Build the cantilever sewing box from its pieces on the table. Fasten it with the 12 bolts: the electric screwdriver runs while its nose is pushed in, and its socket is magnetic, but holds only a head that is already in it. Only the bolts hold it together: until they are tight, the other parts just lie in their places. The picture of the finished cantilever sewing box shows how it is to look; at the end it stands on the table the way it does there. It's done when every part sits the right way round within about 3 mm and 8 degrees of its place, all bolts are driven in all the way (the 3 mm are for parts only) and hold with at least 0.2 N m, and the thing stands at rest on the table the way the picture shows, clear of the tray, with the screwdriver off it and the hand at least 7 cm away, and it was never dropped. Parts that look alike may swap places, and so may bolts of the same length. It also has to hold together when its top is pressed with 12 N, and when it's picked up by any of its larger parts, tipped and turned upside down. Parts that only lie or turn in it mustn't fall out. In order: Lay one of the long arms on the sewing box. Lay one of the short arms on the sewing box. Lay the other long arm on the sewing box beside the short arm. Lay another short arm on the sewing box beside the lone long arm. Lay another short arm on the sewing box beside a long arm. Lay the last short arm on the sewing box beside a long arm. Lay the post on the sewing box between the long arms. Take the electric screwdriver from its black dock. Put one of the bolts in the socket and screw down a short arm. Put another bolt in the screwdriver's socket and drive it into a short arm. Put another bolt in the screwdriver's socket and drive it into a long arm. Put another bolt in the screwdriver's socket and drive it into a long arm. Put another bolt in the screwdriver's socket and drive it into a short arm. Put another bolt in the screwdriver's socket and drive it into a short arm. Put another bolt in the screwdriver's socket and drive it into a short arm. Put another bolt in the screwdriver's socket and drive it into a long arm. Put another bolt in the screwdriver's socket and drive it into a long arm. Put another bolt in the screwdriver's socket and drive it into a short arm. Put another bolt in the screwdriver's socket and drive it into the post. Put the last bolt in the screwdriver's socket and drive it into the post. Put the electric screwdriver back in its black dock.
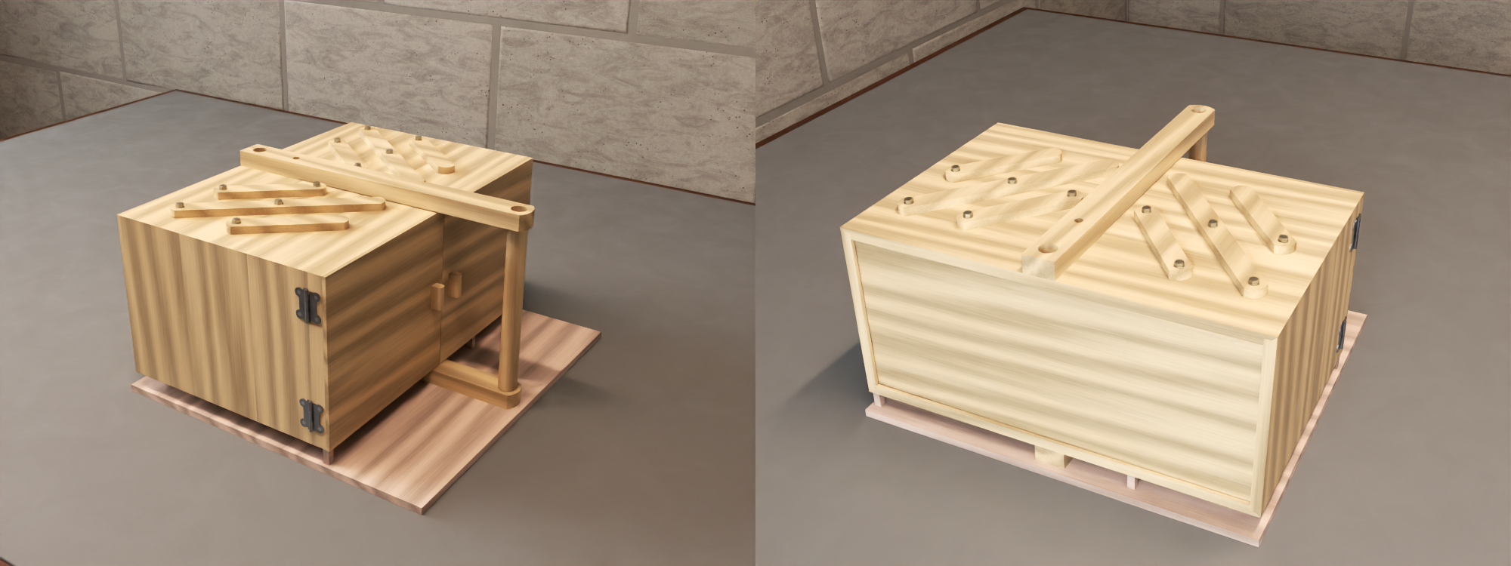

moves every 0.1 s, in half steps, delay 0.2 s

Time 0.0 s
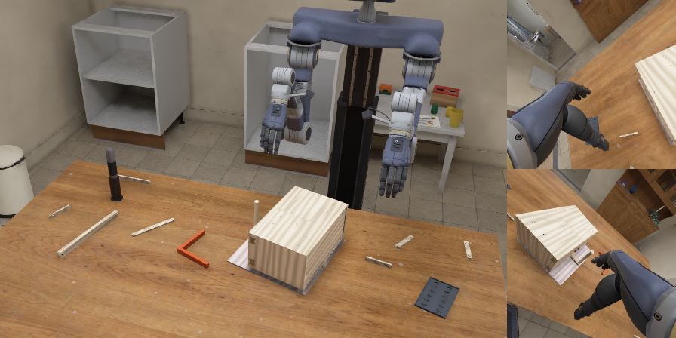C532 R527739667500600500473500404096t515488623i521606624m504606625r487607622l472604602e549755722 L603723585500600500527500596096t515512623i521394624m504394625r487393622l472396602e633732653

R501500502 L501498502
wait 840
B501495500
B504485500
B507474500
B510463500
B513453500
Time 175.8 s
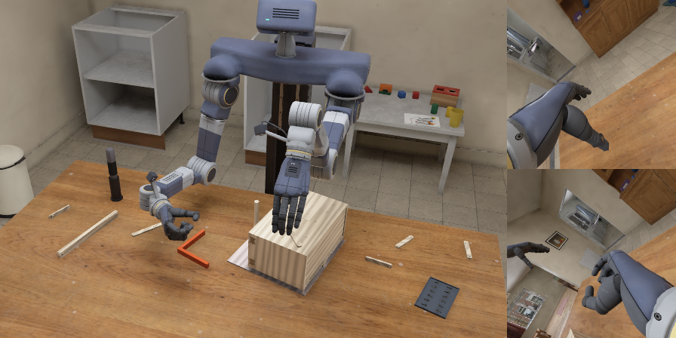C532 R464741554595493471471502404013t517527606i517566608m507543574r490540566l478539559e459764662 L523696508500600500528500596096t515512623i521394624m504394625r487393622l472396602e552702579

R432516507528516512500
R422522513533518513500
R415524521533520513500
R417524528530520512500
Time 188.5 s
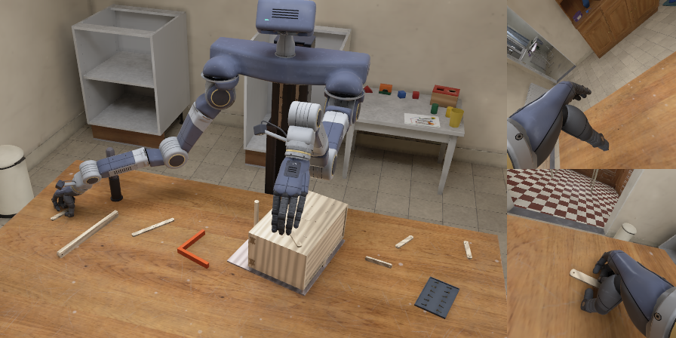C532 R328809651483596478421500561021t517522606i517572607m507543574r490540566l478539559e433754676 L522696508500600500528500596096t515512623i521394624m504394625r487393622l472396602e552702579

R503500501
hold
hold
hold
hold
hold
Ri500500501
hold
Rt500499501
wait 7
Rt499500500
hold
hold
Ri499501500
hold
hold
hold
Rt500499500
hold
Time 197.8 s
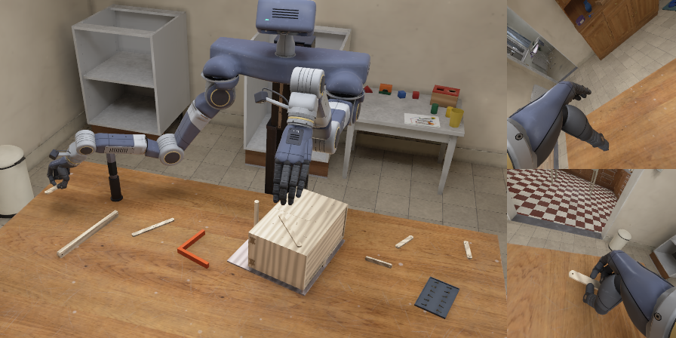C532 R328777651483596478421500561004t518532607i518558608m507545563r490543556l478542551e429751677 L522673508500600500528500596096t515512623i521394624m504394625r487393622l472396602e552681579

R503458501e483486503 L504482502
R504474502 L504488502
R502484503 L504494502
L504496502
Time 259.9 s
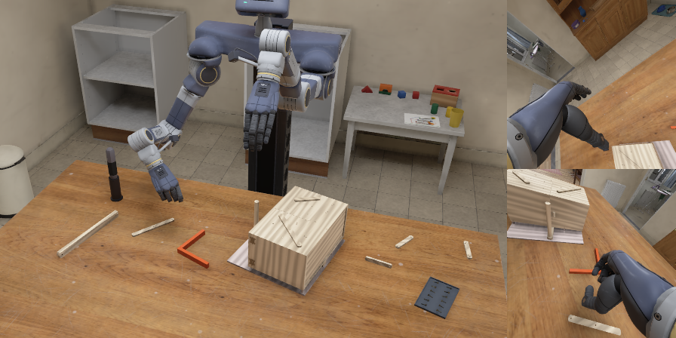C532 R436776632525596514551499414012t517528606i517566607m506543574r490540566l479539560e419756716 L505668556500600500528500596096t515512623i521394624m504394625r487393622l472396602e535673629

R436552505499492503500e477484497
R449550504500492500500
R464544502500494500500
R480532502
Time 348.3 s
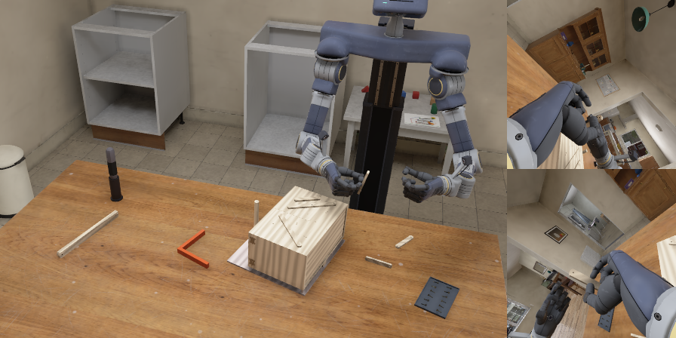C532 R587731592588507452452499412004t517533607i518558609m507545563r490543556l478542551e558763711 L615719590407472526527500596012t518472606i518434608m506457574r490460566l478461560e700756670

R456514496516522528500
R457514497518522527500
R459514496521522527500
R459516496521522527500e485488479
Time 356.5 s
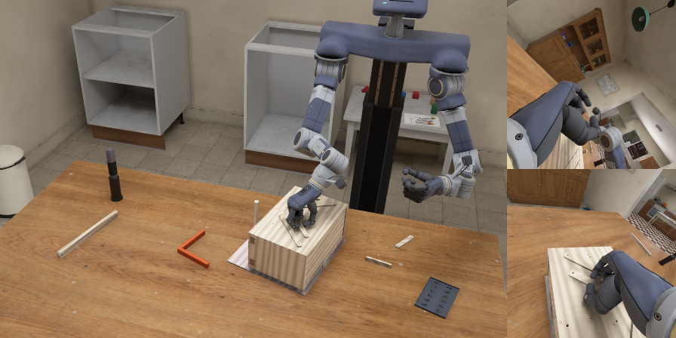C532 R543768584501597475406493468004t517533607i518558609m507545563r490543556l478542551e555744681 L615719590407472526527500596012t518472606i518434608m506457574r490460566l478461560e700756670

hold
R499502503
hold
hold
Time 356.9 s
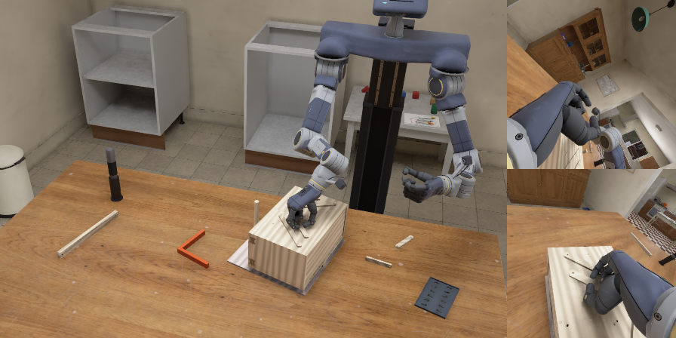C532 R543768584501597475406492468004t517533607i518558609m507545563r490543556l478542551e555744681 L615719590407472526527500596012t518472606i518434608m506457574r490460566l478461560e700756670

hold
Rt501510495
hold
hold
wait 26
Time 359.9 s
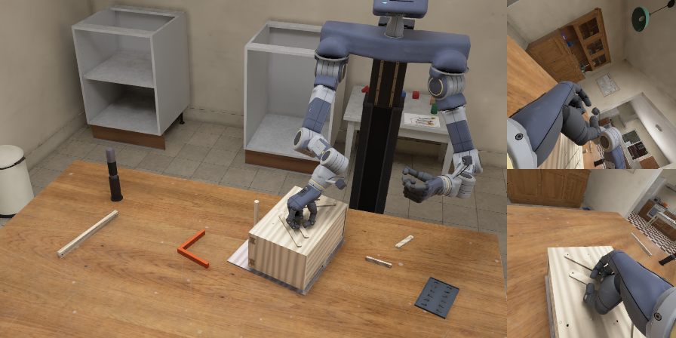C532 R543768584501597475406492468004t517533607i518558609m507545563r490543556l478542551e555744681 L615719590407472526527500596012t518472606i518434608m506457574r490460566l478461560e700756670

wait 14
Rt501507496i502492495
Rt500502499i500498499
Rt500499500i500501500
Rt499497500i499502500
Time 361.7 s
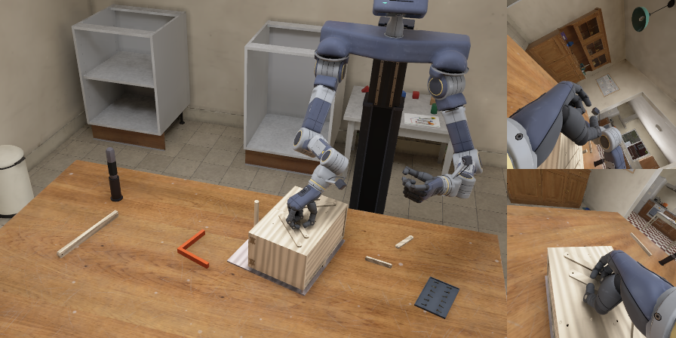C532 R543768584501597475406492468004t518533607i519558609m507545563r490543556l478542551e555744681 L615719590407472526527500596012t518472606i518434608m506457574r490460566l478461560e700756670

Rt500495502i500504500
Rt500495500i499507500m500499503r500499502l500499501
Rt500498499i499506499m500498507r500499504l501497503
Rm500498507r500497505l500498505
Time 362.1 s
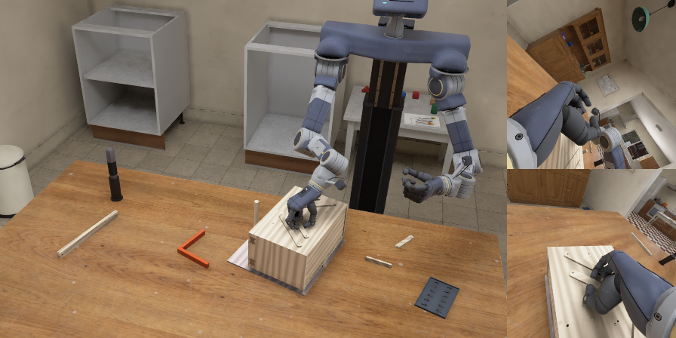C532 R543769584501597475406493468008t517530607i518560609m507545563r490543556l478542551e555744681 L615719590407472526527500596012t518472606i518434608m506457574r490460566l478461560e700756670

Rm500500506r500499506
Rm499500505l500500502
Rr500501503l501500502
R499494503i500499500m500500502r500500502
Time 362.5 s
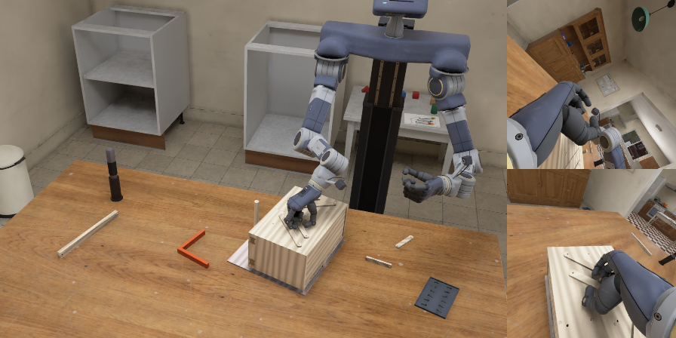C532 R543769584501597475406493468012t517528606i517566608m507543571r490540563l478539556e555744681 L615719590407472526527500596012t518472606i518434608m506457574r490460566l478461560e700756670

R499486503r500500502l500500502
R499468503l500500502e491486489
R501454502
R501452502
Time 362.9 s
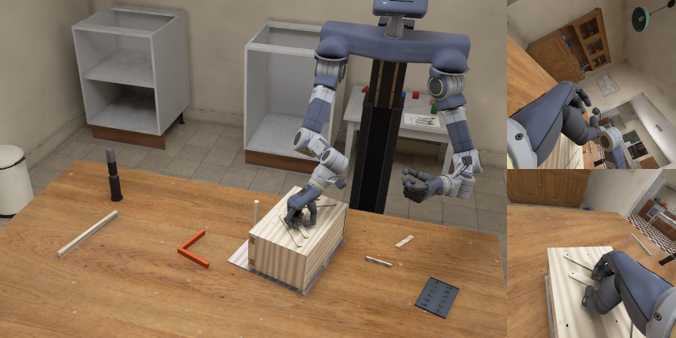C532 R543767584501597475406493468012t517528606i517566608m506543574r490540565l479539558e554743681 L615719590407472526527500596012t518472606i518434608m506457574r490460566l478461560e700757670

R499462503
R499478503
hold
hold
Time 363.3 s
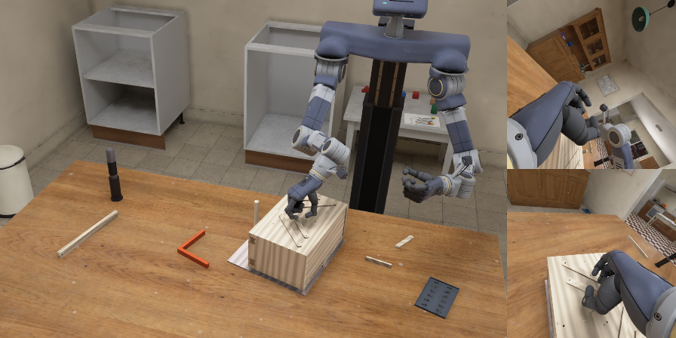C532 R543758584501597475406492468012t517528606i517566608m506543574r490541566l479539559e553740679 L615719590407472526527500596012t518472606i518434608m506457574r490460566l478461560e700757670

hold
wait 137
R499498503499498498500 L499502505496502498500
R499496505496498498500 L496508509493502495500
R496494509494498497500 L490520515485506490500e502494492
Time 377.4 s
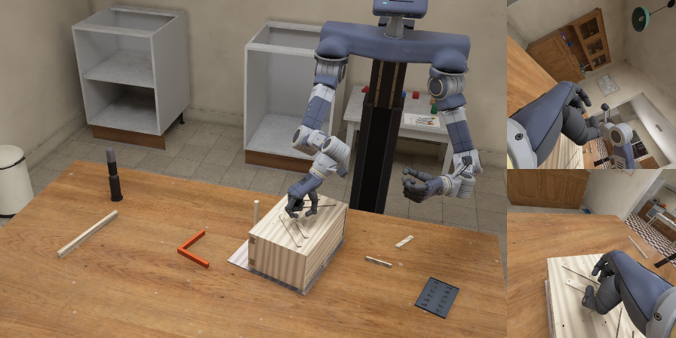C532 R543758584501597475406492468012t517528606i517566608m506543574r490541566l479539559e553740678 L615719590407472526527500596012t518472606i518434608m506457574r490460566l478461560e700757670

R494492513490496494500 L484534521478512485500
R492486514484494493500 L481548527467516482500
R491484517481492490500 L478560534457520478500
R490482522475490489500 L483570535453524479500
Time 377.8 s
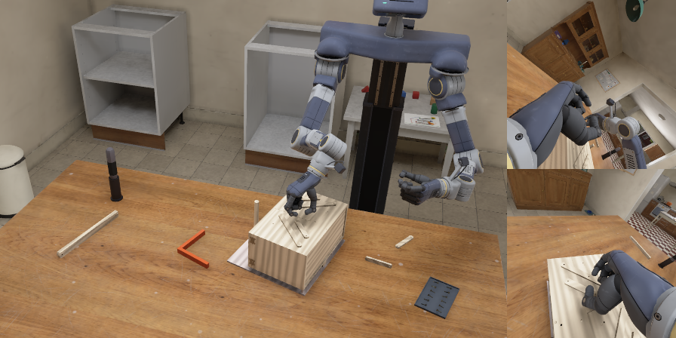C532 R542756585504596471406494466012t517528606i517566608m506543574r490541566l479539559e552742681 L613725593407482533532508594012t518472606i518434608m506457574r490460566l478461560e701756669

R487480526471488487500 L492576535452526481500
R486478527469486483500 L502576536452526484500e497486474
R486476527468486481500 L510576538450528485500
R486476527468486481500 L519574540450530485500
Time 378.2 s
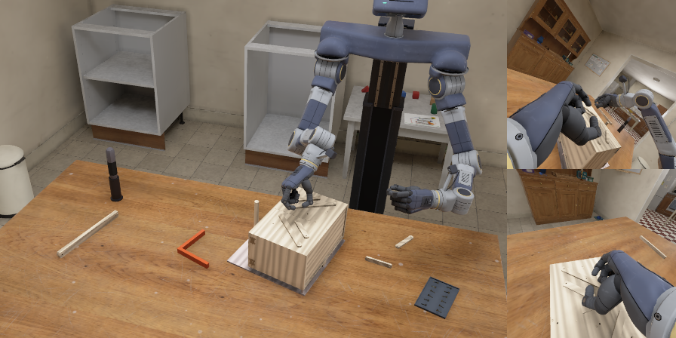C532 R540751590517586452409495459012t517528606i517566608m506543574r490541566l479539559e550752695 L610744601416514552553535577012t518472606i518434608m506457574r490460566l478461560e698754664

R486478527470486480500 L524572542452530484500
R487478526470486480500 L527568542452530481500
R486478524470486480500 L530566543455532478500e516482484
R485478525472486479500 L533558541458534476500
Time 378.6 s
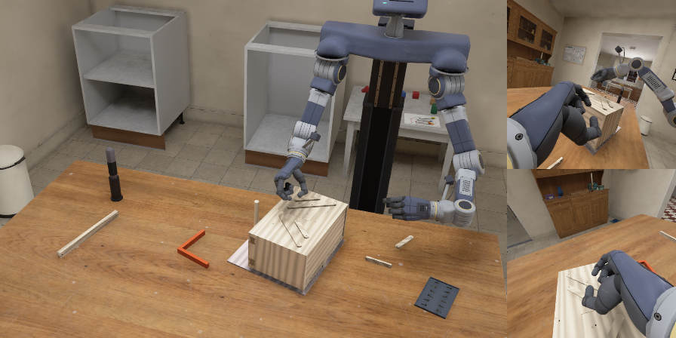C532 R538746595534569436413497450012t517528606i517566608m506543574r490541566l479539559e552759706 L615762610431544558572551546012t518472606i518434608m506457574r490460566l478461560e698752661

R485478525471486478500 L534550538462534474500
R485478525471486478500 L531544533463536473500
R485478525473486477500 L528542528465538472500
R488478523474484476500 L526540522466542473500
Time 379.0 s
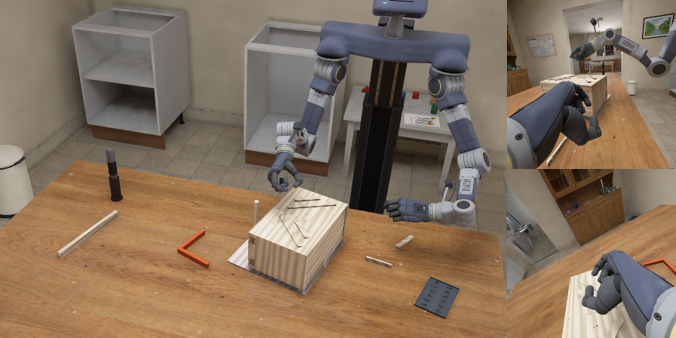C532 R535740599551547428419498442012t517528606i517566608m506543574r490541566l479539559e554762714 L623775619457573554589545509012t518472606i518434608m506457574r490460566l478461560e702748658

R488480523473484474500 L526540517467544475500
R488480523474486476500 L526538513471546478500e493468465
R488480523474486476500 L529534511473548481500
R490482519478486478500 L534530506477548484500
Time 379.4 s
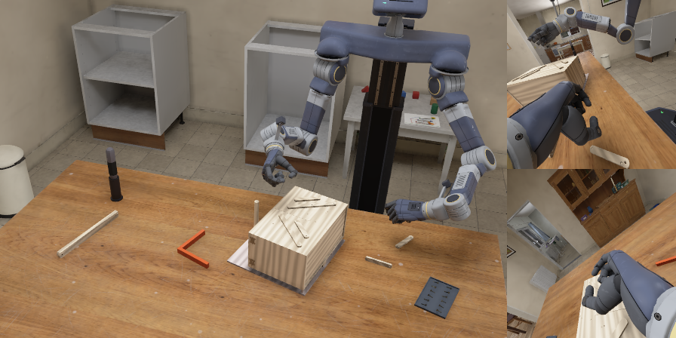C532 R533735604564524427425500434012t517528606i517566608m506543574r490541566l479539559e555763717 L629785622485589543593527475012t518472606i518434608m506457574r490460566l478461560e702744654

R491484517482490481500 L537526504482548485500
R494486513486492485500 L536520502486542487500
R497490511489492488500 L532514503490534490500
R498492508491494492500 L523508503494524494500
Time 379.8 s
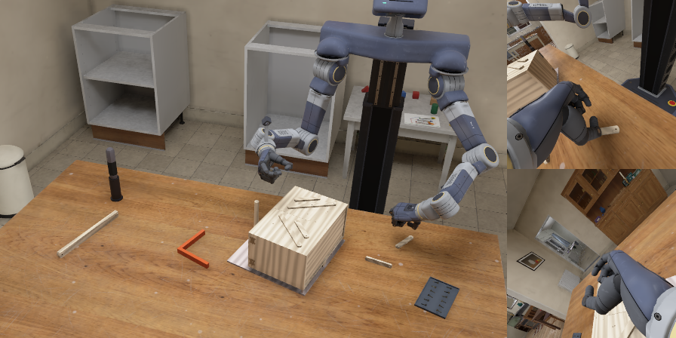C532 R530730608573501431431500427012t517528606i517566608m506543574r490541566l479539559e556764719 L638792623511596527579508439012t518472606i518434608m506457574r490460566l478461560e700739648

R499496505 L514502501496514498500
R499496503499498498500 L507500500497508499500
R501496502499500498500
hold
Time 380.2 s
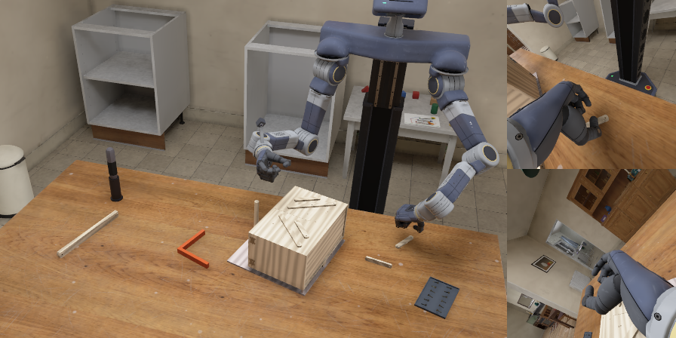C532 R529728610575492434434500425012t517528606i517566608m506543574r490541566l479539559e556764719 L643794622520596518566501425012t518472606i518434608m506457574r490460566l478461560e699737646

hold
hold
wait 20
L501502502
L501510502e497496495
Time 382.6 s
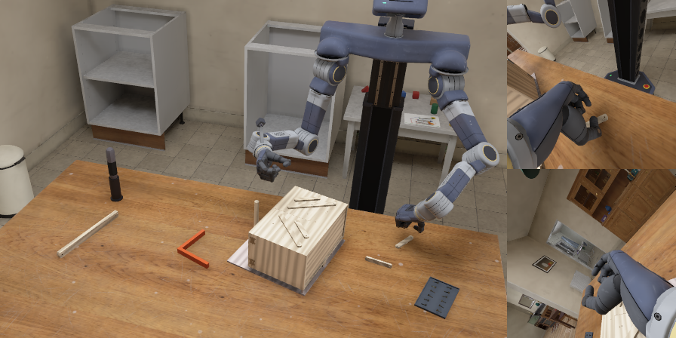C532 R529728610575491434434500425012t517528606i517566608m506543574r490541566l479539559e556764718 L643794622520596517565500424012t518472606i518434608m506457574r490460566l478461560e699736645

L501524502
L503540501499498498500
L501550502
L500546500500500500500
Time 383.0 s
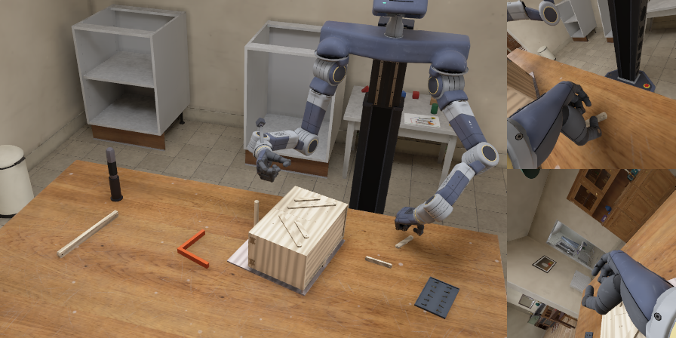C532 R529728610575491434434500425012t517528606i517566608m506543574r490541566l479539559e556764718 L643798622520596518565500424012t518472606i518434608m506457574r490460566l478461560e698736645

L500536500
L500524500
L501514502
L501508502
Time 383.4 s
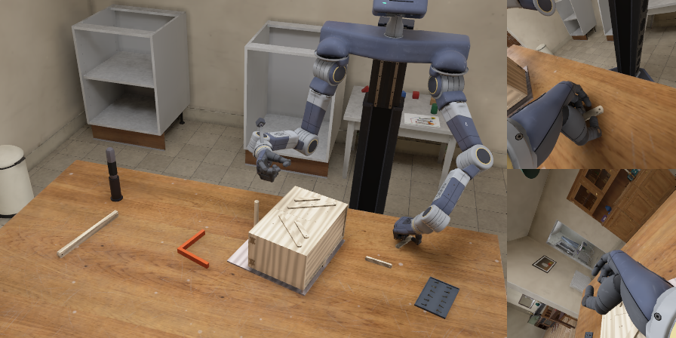C532 R529728610575491434434500425012t517528606i517566608m506543574r490541566l479539559e556764718 L643808622521596518565500424012t518472606i518434608m506457574r490460566l478461560e694739646

hold
L499500503
Lt499500500
hold
hold
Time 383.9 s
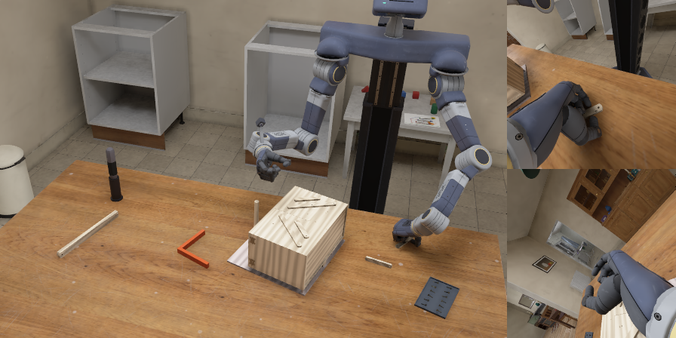C532 R529728610575491434434500425012t517528606i517566608m506543574r490541566l479539559e556764718 L643810622521596518565500424012t518472606i518434608m506457574r490460566l478461560e693739646

hold
L501500502
hold
hold
hold
hold
hold
Lt499500501
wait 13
Lt499498500i500502500
Lt500495500i500505500
hold
Li500505500
Li501505500
Li501505500
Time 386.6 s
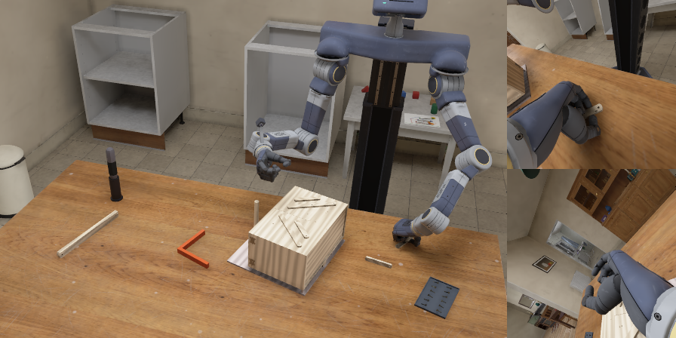C532 R529728610575491434434500425012t517528606i517566608m506543574r490541566l479539559e556764718 L643810622521596518565500424006t518468606i518438608m506457574r490460566l478461560e693739646

Lt500502499i500501499
Lt500497497i500504497m500500498r500500498l501500498
Lt501493496i501507496m500500497r500500497
Lt501491496i502508496m500500497r500500497l501500497
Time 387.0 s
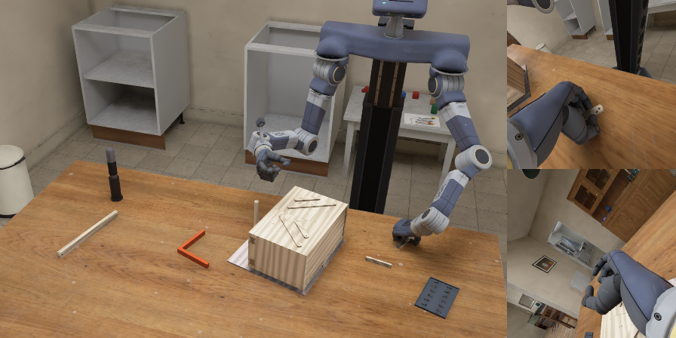C532 R529728610575491434434500425012t517528606i517566608m506543574r490541566l479539559e556764718 L643810622521596518565500424005t518468606i518441608m506457574r490460566l478461560e693739646

Lt501491496i502510495m500500497r500500497
Lt501491496m500500497r500500497l501500497
Lm500500497r500500497
Lm500500497r500500497l500500498
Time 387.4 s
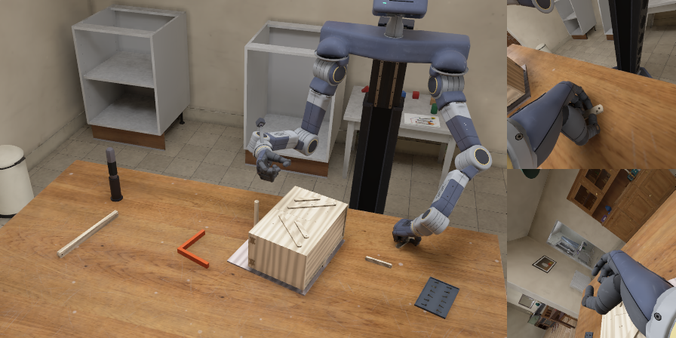C532 R529728610575491434434500425012t517528606i517566608m506543574r490541566l479539559e556764718 L643810622521596518565500424003t518467606i519441608m506457571r490460563l479461557e693739646

Lm500500497r500499497l500500498
Lm500500497l500499498
Lm500500497r500499498l500499498
Lr500499498
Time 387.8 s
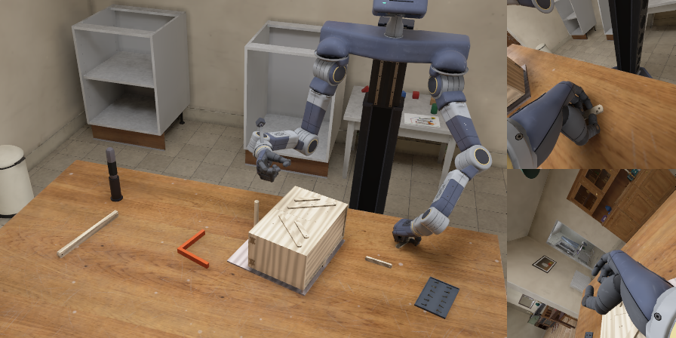C532 R529728610575491434434500425012t517528606i517566608m506543574r490541566l479539559e556764718 L643810622521596518565500424003t518467606i518441608m506457566r490460559l479461553e693739646

Lm500499498l500499499
Lr499499499
Lm500499499r499499499l500499499
Lr500498499l500499499
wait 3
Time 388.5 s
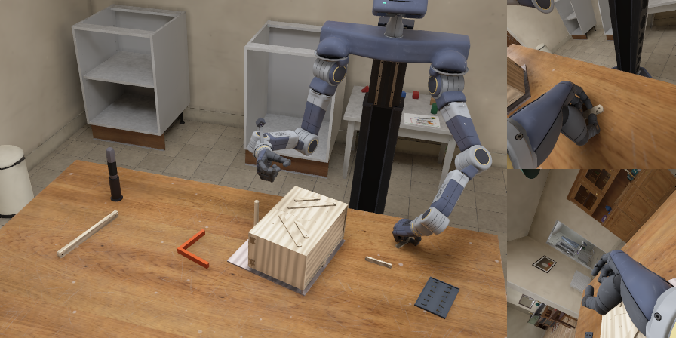C532 R529728610575491434434500425012t517528606i517566608m506543574r490541566l479539559e556764718 L643810622521596518565500424004t518467606i518441608m506455563r490457556l478458551e693739646

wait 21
R504498502 L501498502
R507498500500498500500 L501492502
R511498498 L501484502500498500500
R512496497497498499500e494498501 L497474499502494499500
R516496495497496499500 L488460495502486499500
R521496492499494498500 L481448490503476498500e509486492
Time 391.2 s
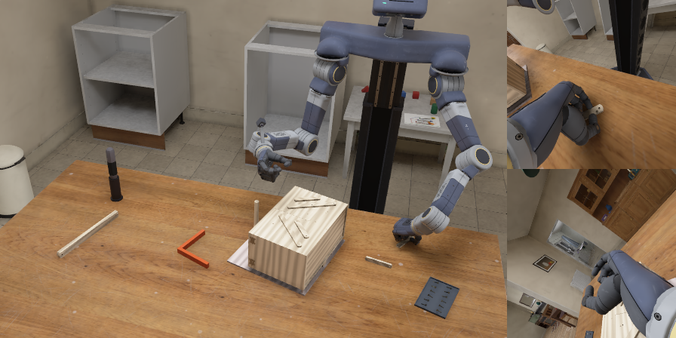C532 R531728609576491435435500424012t517528606i517566608m506543574r490541566l479539559e555764719 L643807622521596518566500425004t518467606i518441608m506455563r490457556l478458551e694739646

R529496490498492497500 L473440486506466499500
R533496490496492498500 L467438482510456497500
R538494490496492498500 L463438480514450496500
R543494487496492498500 L460436479517448497500
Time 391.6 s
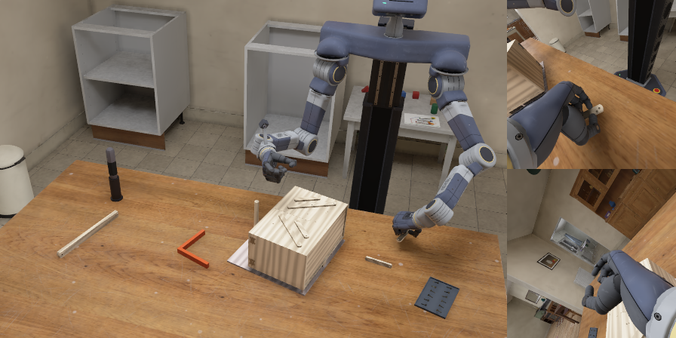C532 R536727607579489439439499421012t517528606i517566608m506543574r490541566l479539559e555764718 L638796619517595526581502441004t518467606i518441608m506455563r490457556l478458551e696737645

R546494487496490498500 L459436477520448498500e500488493
R549494488496490498500 L462436478523448500500
R549494488496490498500 L464432477525448504500
R550496487497488495500 L466428478527450507500
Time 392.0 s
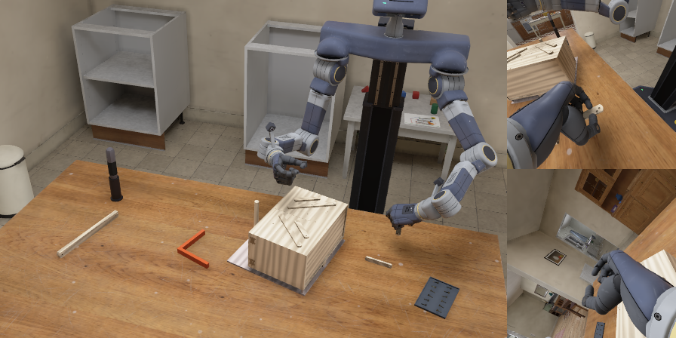C532 R545726605582486445444498417012t517528606i517566608m506543574r490541566l479539559e556764717 L629783615508591541596505472004t518467606i518441608m506455563r490457556l478458551e697735644

R550494487497488495500 L468424477529452511500e509500504
R550496490498490497500 L471424478531452514500
R549496492498490497500 L473424477534454515500
R549498492498490497500 L475426477536458518500
